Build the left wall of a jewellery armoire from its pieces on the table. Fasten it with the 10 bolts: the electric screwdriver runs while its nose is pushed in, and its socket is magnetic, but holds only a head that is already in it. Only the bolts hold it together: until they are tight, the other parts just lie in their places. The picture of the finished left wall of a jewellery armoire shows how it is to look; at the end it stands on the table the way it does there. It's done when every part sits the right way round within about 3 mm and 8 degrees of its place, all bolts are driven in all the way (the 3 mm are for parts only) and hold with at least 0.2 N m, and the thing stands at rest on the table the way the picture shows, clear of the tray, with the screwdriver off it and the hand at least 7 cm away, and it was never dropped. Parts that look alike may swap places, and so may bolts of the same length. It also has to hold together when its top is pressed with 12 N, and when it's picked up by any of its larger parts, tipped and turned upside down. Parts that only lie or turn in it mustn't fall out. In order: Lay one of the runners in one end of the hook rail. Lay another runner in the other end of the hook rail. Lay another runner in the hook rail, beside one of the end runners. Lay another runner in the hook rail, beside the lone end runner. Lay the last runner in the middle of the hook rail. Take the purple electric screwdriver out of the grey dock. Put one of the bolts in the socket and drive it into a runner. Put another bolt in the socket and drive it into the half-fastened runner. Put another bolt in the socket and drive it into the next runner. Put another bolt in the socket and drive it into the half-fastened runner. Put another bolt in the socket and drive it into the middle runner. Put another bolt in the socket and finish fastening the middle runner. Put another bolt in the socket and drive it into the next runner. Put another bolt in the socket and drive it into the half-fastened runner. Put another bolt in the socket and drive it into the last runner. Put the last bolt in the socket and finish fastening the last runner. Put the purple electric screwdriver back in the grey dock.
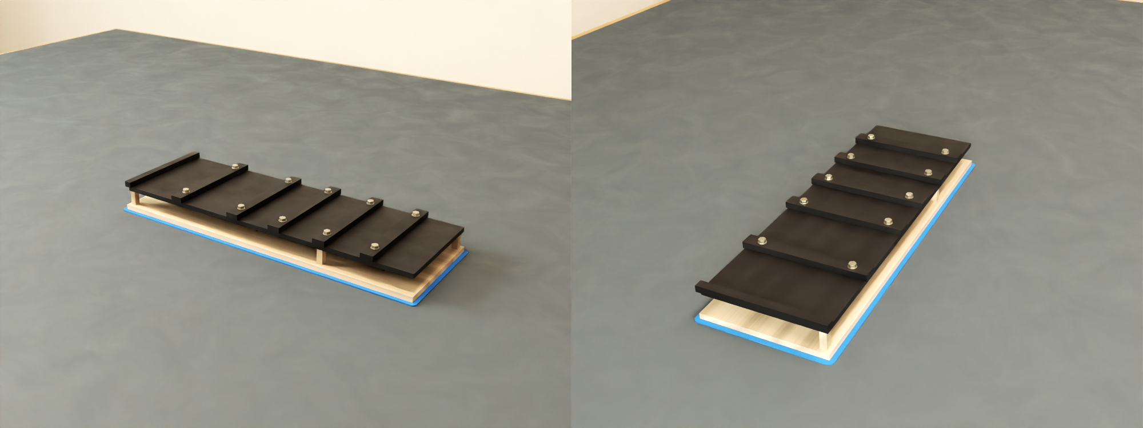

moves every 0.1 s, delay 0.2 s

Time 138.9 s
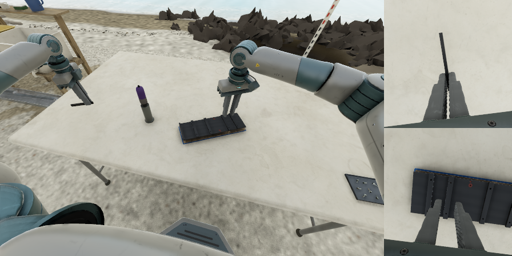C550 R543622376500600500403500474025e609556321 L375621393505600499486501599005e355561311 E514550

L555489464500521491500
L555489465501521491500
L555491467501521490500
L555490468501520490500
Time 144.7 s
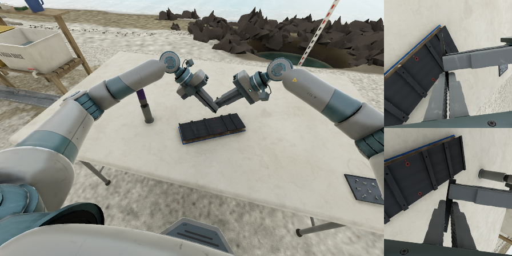C550 R528612382431571515431429516011e627579305 L527612374569571484569429485005e407587348 E514550

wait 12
L500499499501501500521
hold
hold
R499498499 L500499499500500500500
L499498499
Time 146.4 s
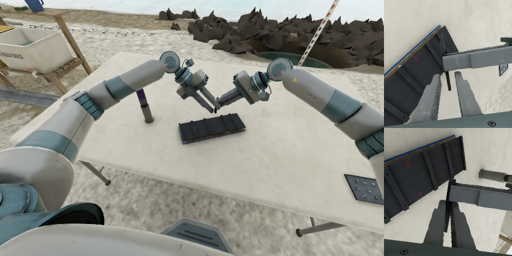C550 R528612382431571515431429516011e627579305 L527612374569571484569429484026e407587348 E514550

L496495499
L491490500
L483480502500500501500
L474471505500500502500
L464463507502500507500
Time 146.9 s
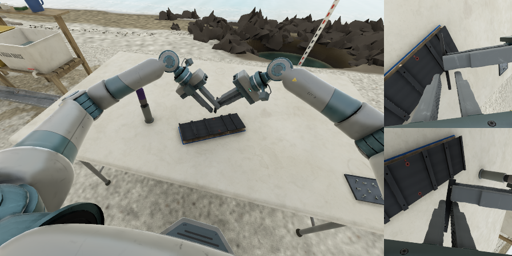C550 R528612382431571515431429516011e627579305 L526611374569571484569429484026e406586348 E514550

L456461507504500515500
R500502498501499496500 L455461507506500524500
R500505496502497491500 L458463507507500532504
R500509493503493483500 L458465507507498537500
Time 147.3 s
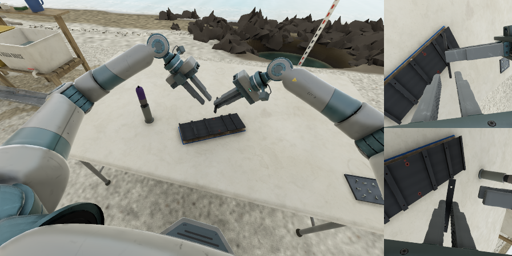C550 R528612382431571515431429516011e627579305 L517602376566574485572433484026e401577348 E514550

R500512490503489477500 L454466506507495539500e527429515
R499514488503485472500 L450470507505487536500e514426506
R498515487502484469500 L447474509503478530509e502425497
R498517487500483468500 L448483509501470521500e489436489
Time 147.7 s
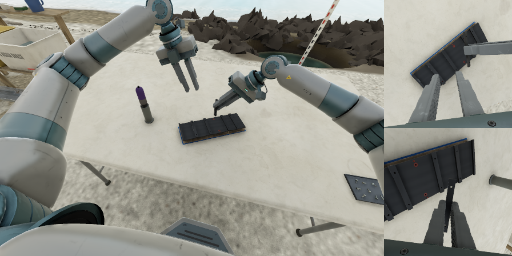C550 R528616380442581513420441509011e624574309 L500589379529595493593470481030e407556354 E514550

R499516488499483468500 L451489508501465513507e480456485
R500518489498483470500 L455495507500462506500
R500522489497484474500 L458499505500461502507
R500524492497488481500 L459500505500460501500
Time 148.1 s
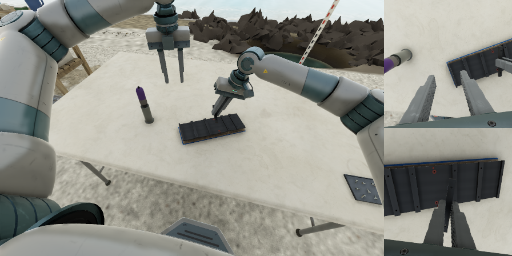C550 R527622376473596505404474490011e611563319 L482582382502600499599498512046e404533351 E514550

R501524495498493488500 L459499505500461501507
R502520497 L459498504500461501500e472500484
R503515497500499498500 L460498503500461500505
R501508498 L461499503500462500500
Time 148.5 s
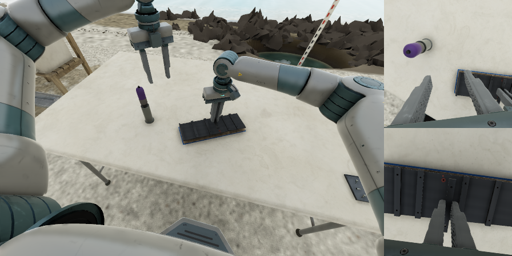C550 R528630373499600500403499475011e599560325 L467582384500600500583500556060e394532346 E514550

L462501503500464500504
R500501499 L466501503500469501500
L472501503500475501500
L481500502500482501500
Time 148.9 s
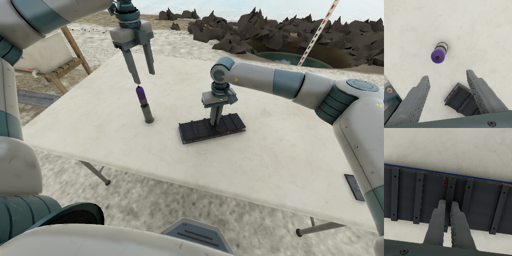C550 R528633373501600500403500474011e598561325 L455581385500600500554500584069e384533339 E514550

L488500501500488501500
Le497498498
L498499499501497500504
hold
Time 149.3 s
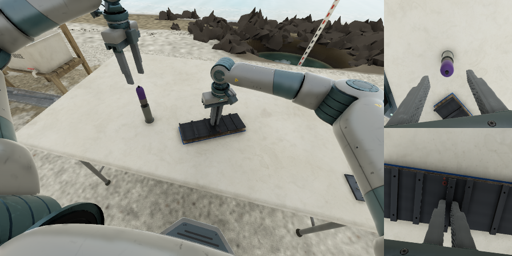C550 R528634373501600500403500474011e598562325 L445582387500600499525501597069e379534336 E514550

L500498499500500500497
hold
hold
hold
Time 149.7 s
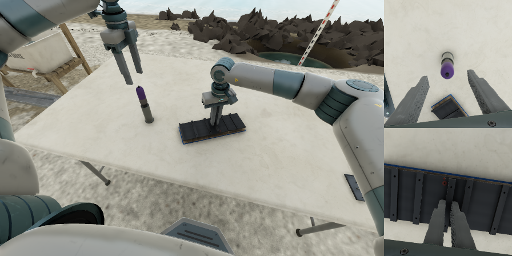C550 R528634373500600500403500474011e598562325 L444582387500600500522500597070e379533336 E514550

L501499498
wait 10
R503499499
R507500499
R509501499
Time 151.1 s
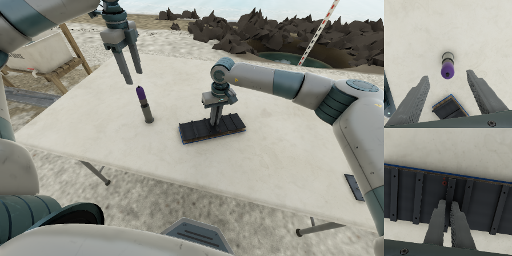C550 R528634373500600500403500474011e598562325 L444582387500600499523501597070e379533336 E514550

R509504500
R507504500
R504504500
R502502499
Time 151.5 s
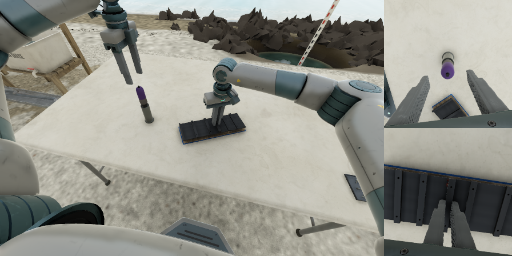C550 R530634373500600500403500474011e600562325 L444582387500600499523501597070e379533336 E514550

hold
R500501498
R499501499
R499501500
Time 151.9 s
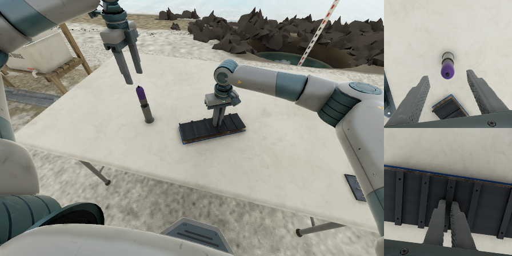C550 R531636373500600500403500474011e601563324 L444582387500600499523501597070e379533336 E514550

hold
R501501501
R502501501
R502502500
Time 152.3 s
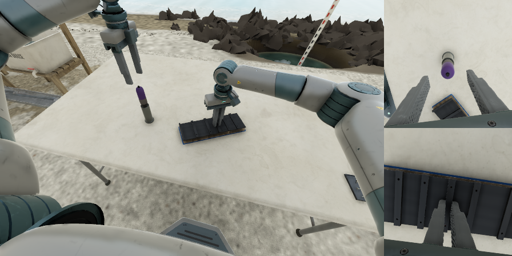C550 R531636373501600500403500474011e600563325 L444582387500600499523501597070e379533336 E514550

R502502499
R502503499
hold
R501505499
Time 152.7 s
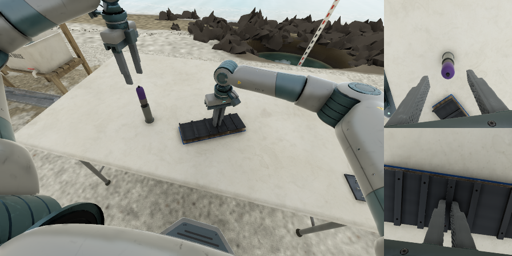C550 R531636374500600500403500474011e601563325 L444582387500600499523501597070e379533336 E514550

R501506499
R501507499
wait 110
R501504499
R501502499500500500515
R501501499500500500513
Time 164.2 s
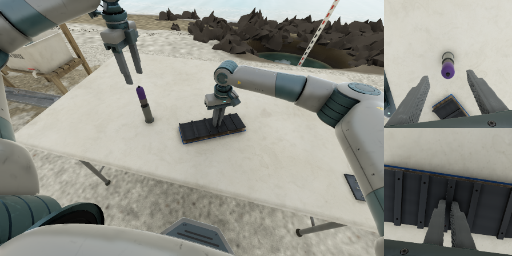C550 R531636374500600500403500474011e600563325 L444582387500600499523501597070e379533336 E514550

hold
hold
R499500498
R500494498
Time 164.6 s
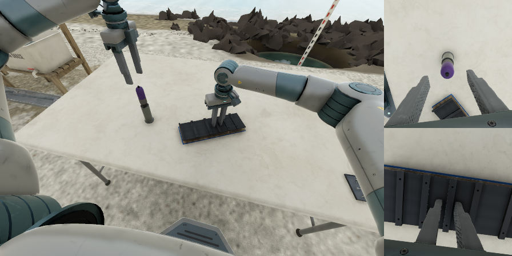C550 R531636374500600500403500474023e600563324 L444582387500600499523501597070e379533336 E514550

R500486498500500500503
R504472497500501500500
R510463493500504500506
R523466485500510500500
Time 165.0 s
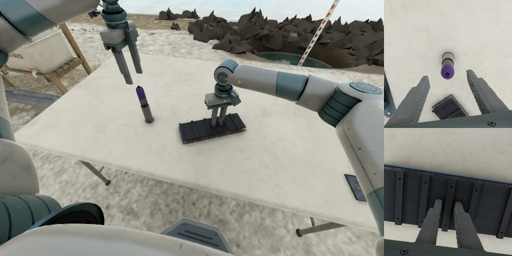C550 R531635373500600500403500474026e601562324 L444582387500600499523501597070e379533336 E514550

R536475477500515500507
R547488472500520500500
R553495470500522500507
R555499469499523500500
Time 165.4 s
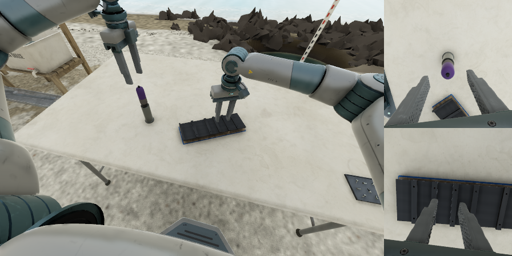C550 R538624369500600500401501484039e608556322 L444582387500600499523501597070e379533336 E514550

R556499469499523500508e548498466
R555499469499523500500 Le501499501
R555498469499523500507
R554499468499523500500
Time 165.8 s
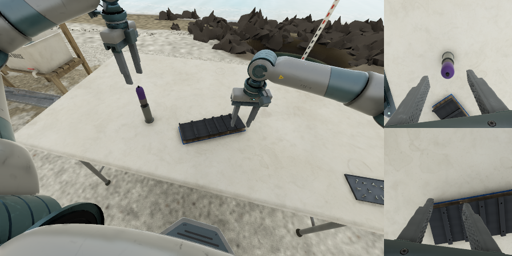C550 R556622359500600500401500511054e626555311 L444582387500600499523501597070e379533336 E514550

R554500469499523500507
R554500469500523500500
R555500469500523500507
R555500468500523500500
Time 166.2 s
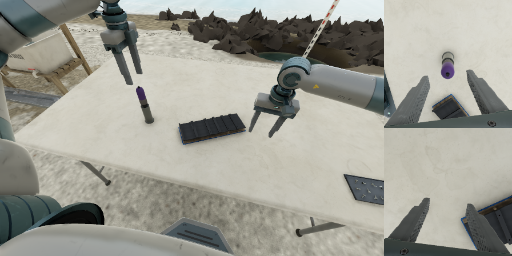C550 R575623349500600500407500538068e641555296 L444582387500600499523501597070e378533336 E514550

R554500468499523500508
R554500469499523500500
R554501470499523500507
R554502472500523500500
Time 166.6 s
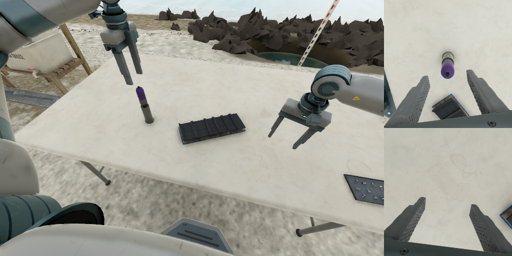C550 R594623339500600500422500562083e654555278 L444582387500600499523501597070e378533336 E514550

R554502472500523500507
R554501472500523500500
R553500470500523500507
R553499469499522499500
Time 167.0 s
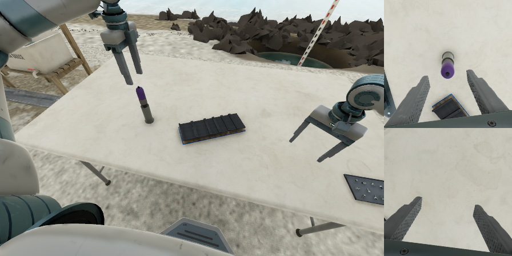C550 R610624330500600500439500579097e663556260 L444582387500600499523501597070e378533336 E514550

R554498468499523499508
R555497469499523499500
R556498469500523500507
R555499470500523500500
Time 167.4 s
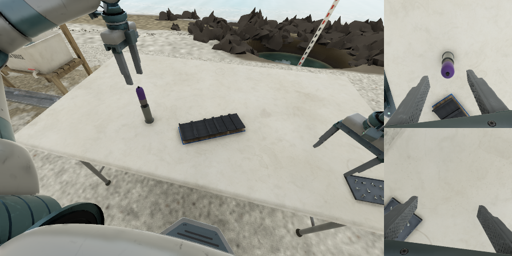C550 R629624320500600500463500593112e667555242 L444582387500600499523501597070e378533336 E514550

R554500471500522500505
R549500473500521499500
R543500476500519499503
R535499480500515499500
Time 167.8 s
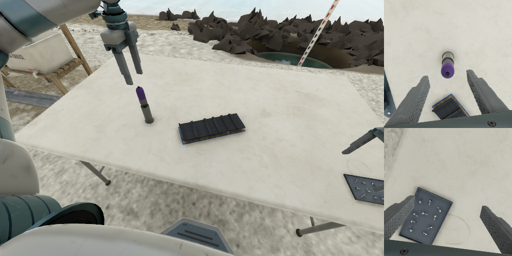C550 R651624309499600500494500600124e668555226 L444582387500600499523501597070e378533336 E514550

R529498484500512499500
R520499488500508499500
R513500491500506499500
hold
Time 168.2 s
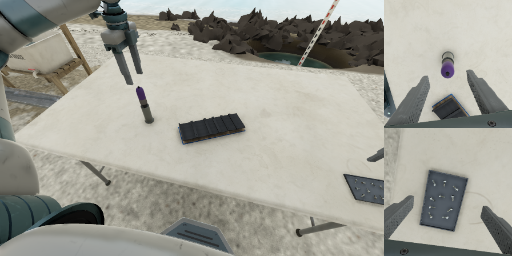C550 R663624302499600500512500599127e668554217 L444582387500600499523501597070e378533336 E514550

R502499497
R500499499500500500500
hold
hold
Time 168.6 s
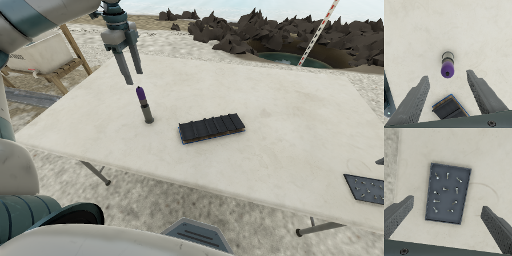C550 R668624300500600500519500598127e668553215 L444582387500600499523501597070e378533337 E514550

hold
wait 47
R499499499500500500485
R497501499 L500504499
R493504499500499500462 L501510498
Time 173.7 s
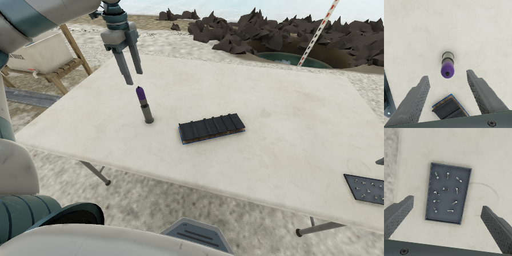C550 R668624300500600500519500598127e668553215 L444582387500600499523501597070e378533336 E514550

R486510499500497500500 L502519497
R479516499500495500463 L503527496
R475520499500495500500 L502532497
R476522499500495500496 L501532499
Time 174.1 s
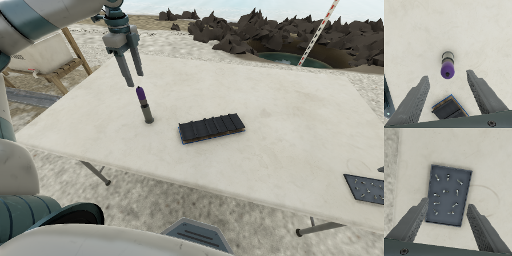C550 R667625300500600500518501598073e668554215 L444585387500600499523501597070e378535337 E514550

R482520499 L500532500
R489517499 L499532500
R495511499501499500500 L499531499e498511500
L498528500
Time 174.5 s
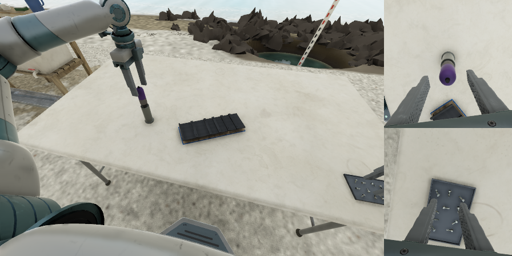C550 R659632300500600499512501599042e668555216 L445595386499600499523501597070e377540337 E514550

L498522500
L498516499
L499509499501500500500
L499504499
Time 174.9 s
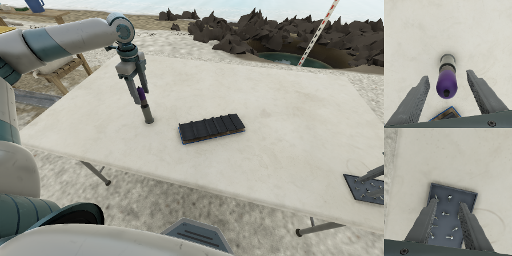C550 R657637299500600500511500599042e668556216 L445606387499600499523501597070e377544337 E514550

hold
L499499499500500500460
L500499499500500500460
L500499500500500500460
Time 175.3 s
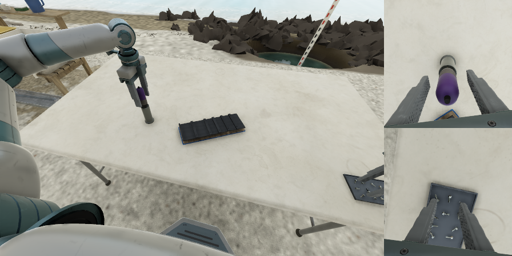C550 R657637299500600500511500599042e668555216 L445610387499600500523500597070e376545336 E514550

L500499500500500499467
hold
hold
hold
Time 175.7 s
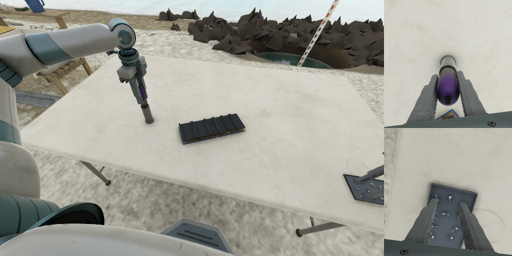C550 R657637299500600500511500599042e668556216 L445610387499600500523500597033e376545337 E514550

hold
hold
hold
hold
L500499500501500500500
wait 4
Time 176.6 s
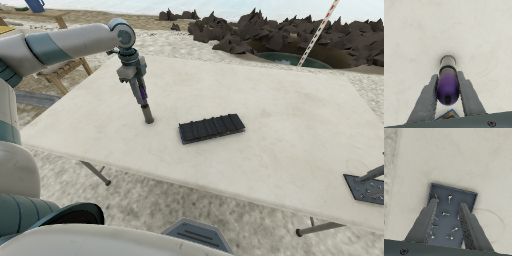C550 R657637299500600500511500599042e668556216 L445610387499600500523501597033e376545337 E514550

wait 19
R500500499500500500467
R500502500500501500500
R501504500500502500500
R501506501
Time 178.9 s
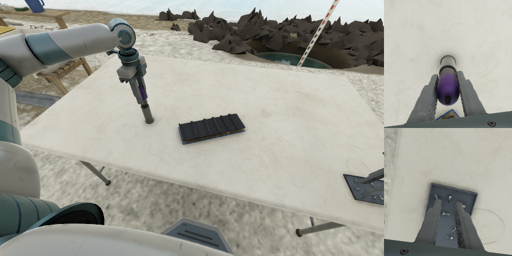C550 R657637299500600500511500599011e668556216 L445610387499600500523501597033e376545337 E514550

R500507500500502500500
R500507500
R500507500
R500506500500500500500
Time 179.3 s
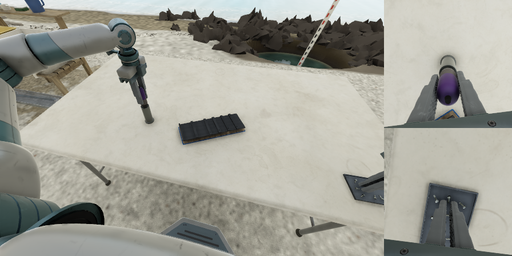C550 R658639300500600500513500599008e668556217 L445610387499600500523501597033e376545337 E514550

R500505500
R500504499
R500503499
R499503499
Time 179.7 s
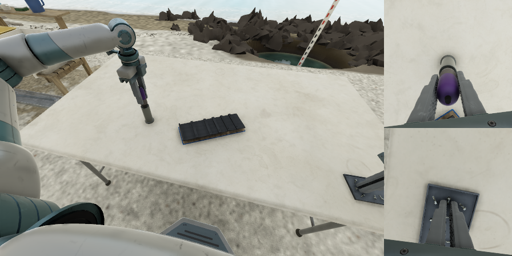C550 R658642300500600500514500599008e668557217 L445610387499600500523501597033e376545337 E514550

hold
R499501500
hold
R499501499
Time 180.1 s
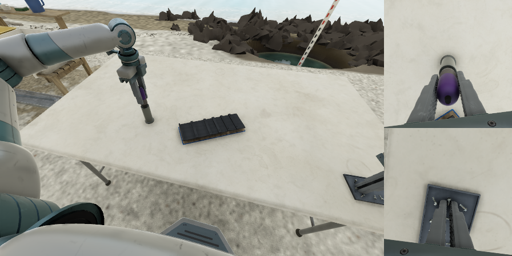C550 R658643300500600500514500599007e668557217 L445610387499600500523501597033e376545337 E514550

R499502499
R500499499 L500499499500500500500
hold
hold
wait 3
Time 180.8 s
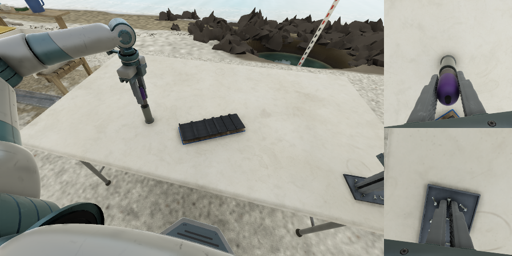C550 R658643300500600500513500599008e668557217 L445610387499600500523501597033e377545337 E514550

hold
R499499500500500500493
hold
hold
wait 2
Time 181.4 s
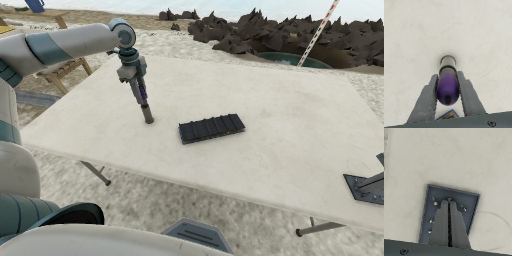C550 R658643300500600500514501599002e668557217 L445610386499600500523501597033e376545337 E514550

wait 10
L499493499
L499486499
L499473500
L499462500
L499455500
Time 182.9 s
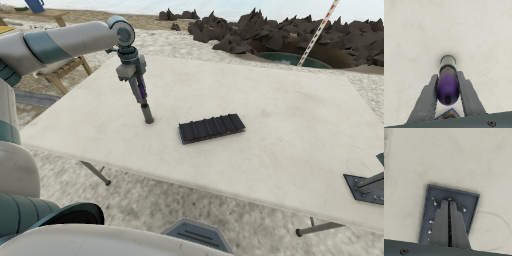C550 R658643300500600499513501599002e668557217 L445607386499600500523501597033e376545336 E514550

L499452500
R499493499 L499452500e506479502
R498486500 L500452500
R495473503500500501500 L503453499500498499500
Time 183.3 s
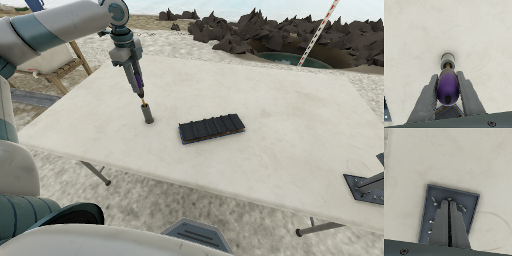C550 R658643300500600500513500599002e668557217 L445595387499600500523500597033e377540337 E514550

R490464506500500503500 L509457497500495499500
R479463516501501506500 L520469498499489497500
R467469526502501509500 L531483500498484496500e520489511
R458481535503501512500 L539495501498481494500
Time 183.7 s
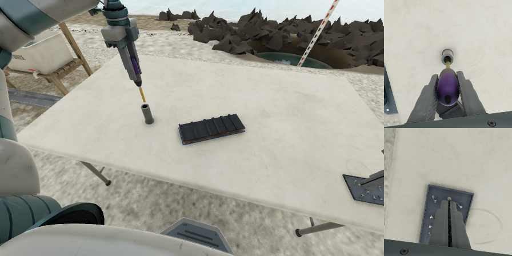C550 R656634301498600500514500599002e668556217 L446578387500600499519500598033e380533337 E514550

R454490540503501513500 L542500501497479494500
R452495540503501514500 L543500500497479494500
R450495539503501514500 L542499500497479494500
R450495539503501514500 L542499500497479494500
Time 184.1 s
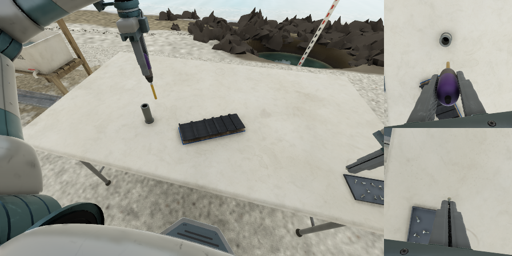C550 R644627312486599502515500599002e668556226 L458575387506600498500502600033e386530341 E514550

R450495539503501513500e496507538 L543499499496479493500e522498512
R450495541504502513500 L544499499495479494500
R450493542504502513500 L545498499495479494500
R450493542503502514500 L545497499495479494500
